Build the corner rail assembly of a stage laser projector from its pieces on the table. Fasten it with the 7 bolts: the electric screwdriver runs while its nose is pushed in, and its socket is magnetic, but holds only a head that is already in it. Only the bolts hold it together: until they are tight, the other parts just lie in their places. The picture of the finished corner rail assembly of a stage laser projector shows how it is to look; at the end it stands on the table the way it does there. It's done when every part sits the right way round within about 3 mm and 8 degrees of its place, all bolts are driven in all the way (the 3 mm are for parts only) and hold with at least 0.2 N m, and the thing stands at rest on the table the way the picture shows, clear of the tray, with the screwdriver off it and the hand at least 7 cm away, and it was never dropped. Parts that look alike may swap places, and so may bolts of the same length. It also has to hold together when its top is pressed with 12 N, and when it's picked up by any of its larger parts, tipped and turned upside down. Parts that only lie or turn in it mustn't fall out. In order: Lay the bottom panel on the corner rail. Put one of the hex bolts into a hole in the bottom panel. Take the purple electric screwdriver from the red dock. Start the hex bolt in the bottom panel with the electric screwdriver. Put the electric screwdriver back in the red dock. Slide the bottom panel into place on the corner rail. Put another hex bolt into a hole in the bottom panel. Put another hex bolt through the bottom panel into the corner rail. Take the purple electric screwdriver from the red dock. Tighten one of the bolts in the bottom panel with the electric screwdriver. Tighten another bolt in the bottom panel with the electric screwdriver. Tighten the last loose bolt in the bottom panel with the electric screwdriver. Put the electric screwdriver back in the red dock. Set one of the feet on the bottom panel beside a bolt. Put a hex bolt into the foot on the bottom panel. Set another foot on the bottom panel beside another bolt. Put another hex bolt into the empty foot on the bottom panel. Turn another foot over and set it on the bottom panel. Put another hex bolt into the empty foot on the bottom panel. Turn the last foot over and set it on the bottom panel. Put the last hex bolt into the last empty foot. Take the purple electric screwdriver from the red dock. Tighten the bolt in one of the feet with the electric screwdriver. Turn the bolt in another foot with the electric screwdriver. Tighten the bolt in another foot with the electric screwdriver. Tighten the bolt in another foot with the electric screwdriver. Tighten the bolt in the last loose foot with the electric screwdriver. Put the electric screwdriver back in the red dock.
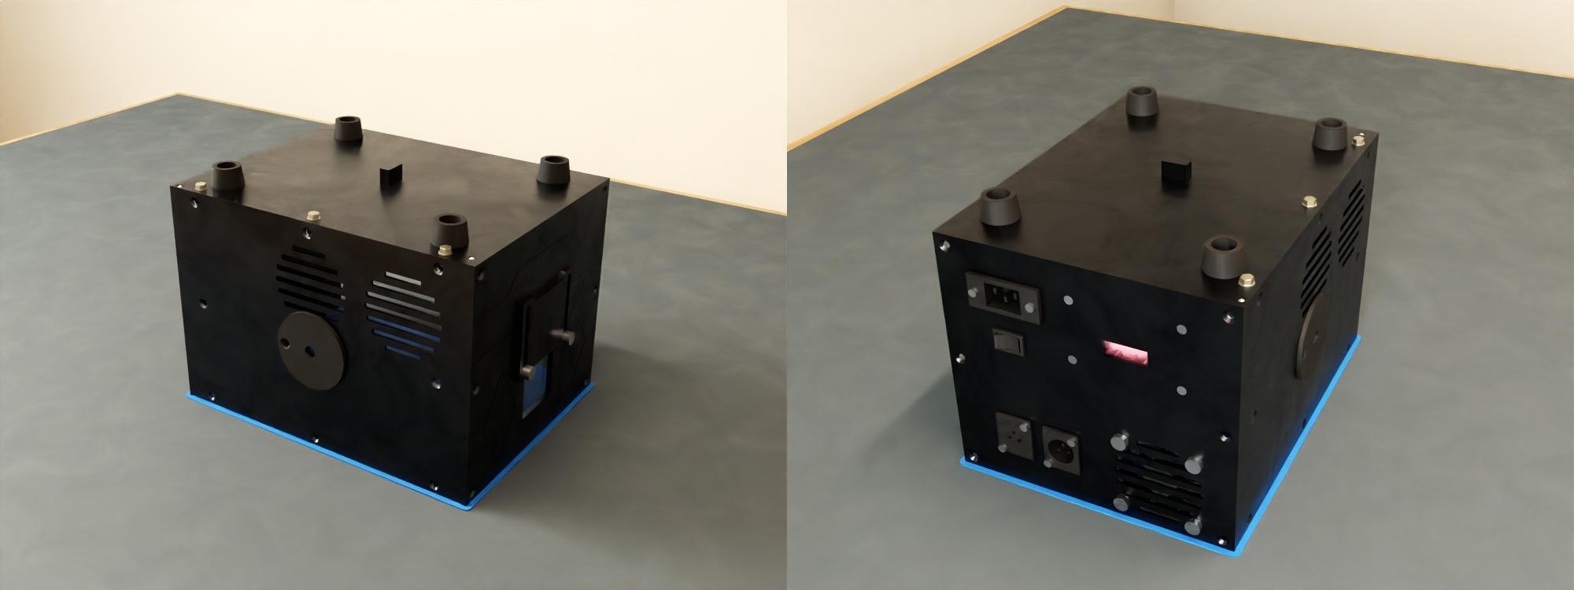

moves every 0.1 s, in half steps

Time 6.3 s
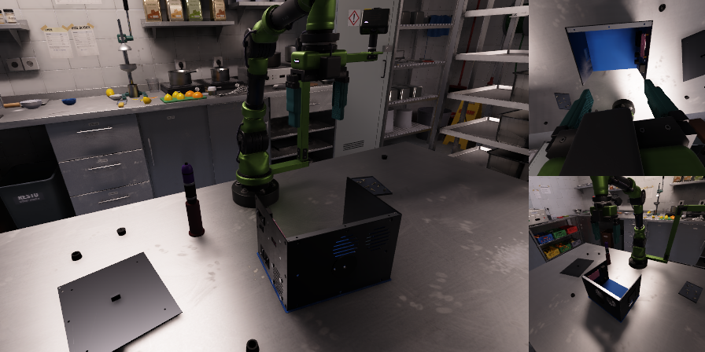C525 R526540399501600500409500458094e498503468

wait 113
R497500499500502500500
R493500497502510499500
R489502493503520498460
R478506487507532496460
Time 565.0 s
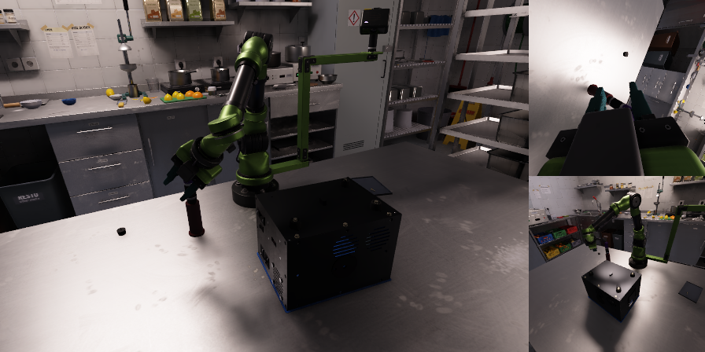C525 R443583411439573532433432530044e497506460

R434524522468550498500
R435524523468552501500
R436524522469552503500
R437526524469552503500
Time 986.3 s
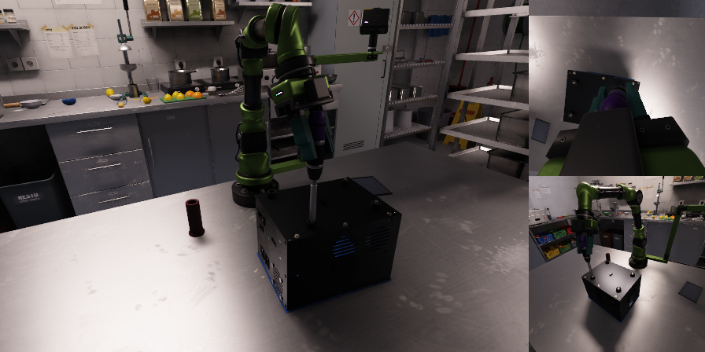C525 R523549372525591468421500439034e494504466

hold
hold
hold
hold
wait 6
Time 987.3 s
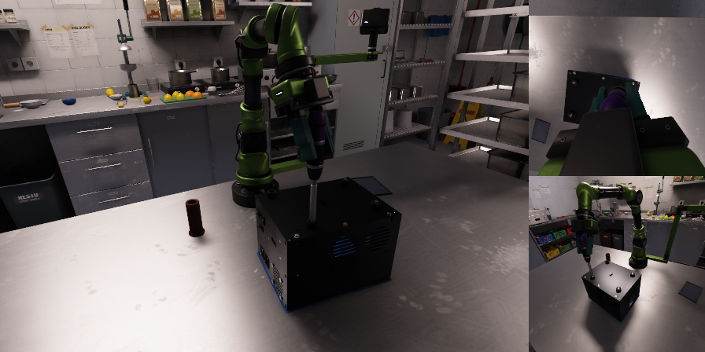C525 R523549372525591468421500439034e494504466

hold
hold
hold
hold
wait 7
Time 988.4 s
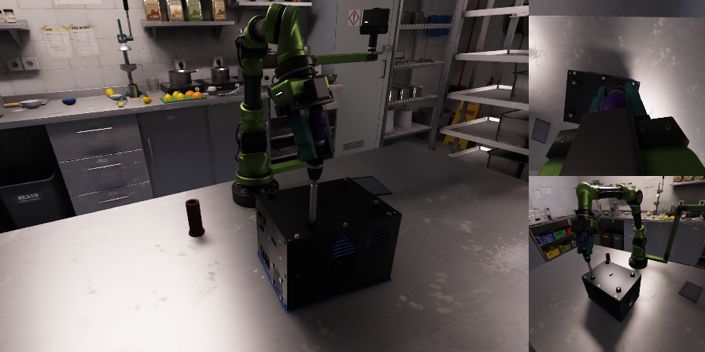C525 R523549372525591468421500439034e494504466

hold
hold
hold
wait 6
R500500500
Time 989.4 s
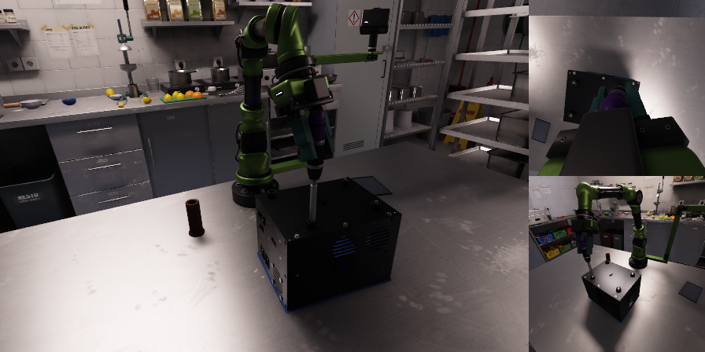C525 R523549372525591468421500439034e494504466

R500498500
R500496500
hold
R500496500
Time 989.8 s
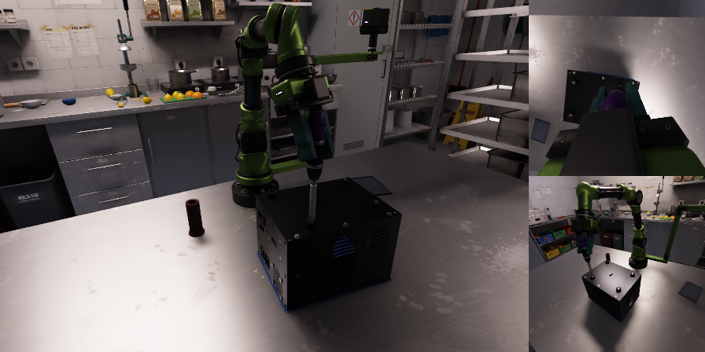C525 R523549372525591468421500439034e494504466

R500496500
hold
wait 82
R500496500
R500492500
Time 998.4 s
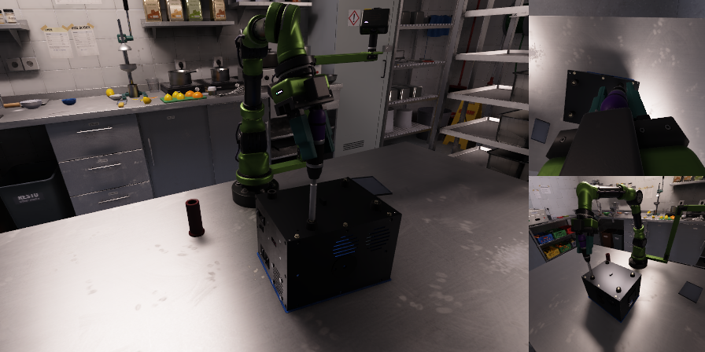C525 R523548372525591467421500439034e494504466

R500488500
R501484502
R507482503500502500500
R515480505500504500500
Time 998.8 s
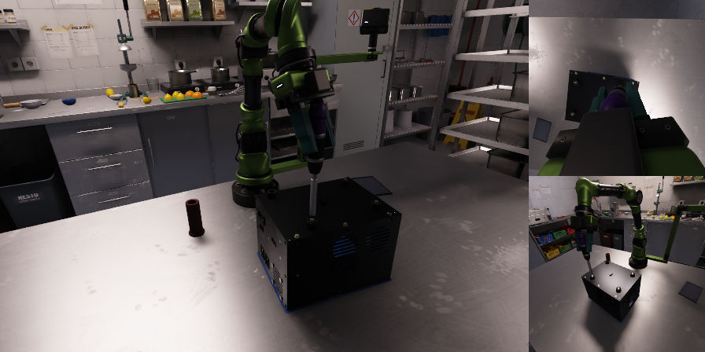C525 R523546372525591467421500439034e494504466

R526480508501506502500
R541484513501508502500
R558490519502512499500
R571494525502516499500
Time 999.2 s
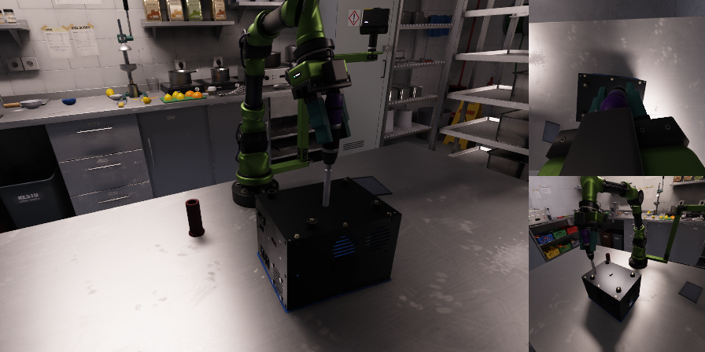C525 R532542375522592467417500444034e496504467

R580500528500516500500
R583506529498516501500
R577512526499514498500
R562512521499510498500
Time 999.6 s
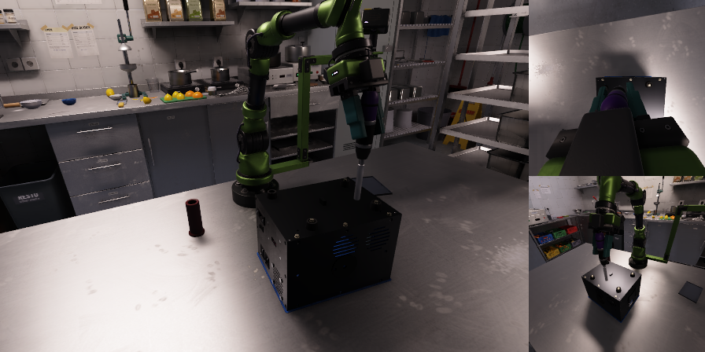C525 R548543381518591464411500454034e500504468

R545510512499508498500
R530508507
R516504504
R507502500500500500500
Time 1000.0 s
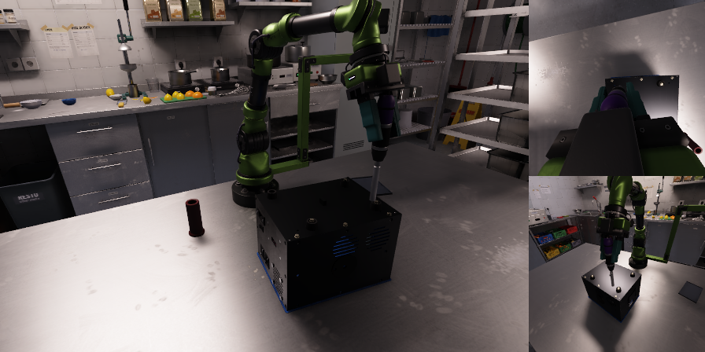C525 R555545383518591463409500458034e503504468

hold
hold
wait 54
R501498502
R504498500
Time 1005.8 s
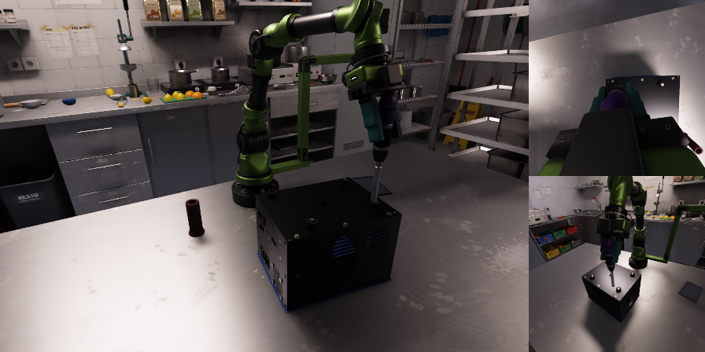C525 R556545383518591463409500458034e503504468

R512498497
R522498494
R530500491
R530500489
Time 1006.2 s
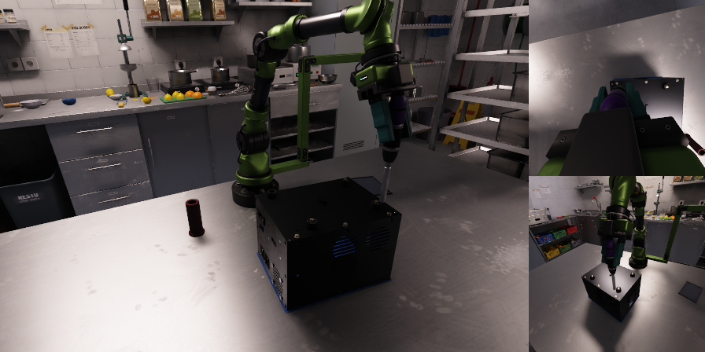C525 R560546382517591463409500458034e505506465

R527502491
R517506494
R507512496
R502512499
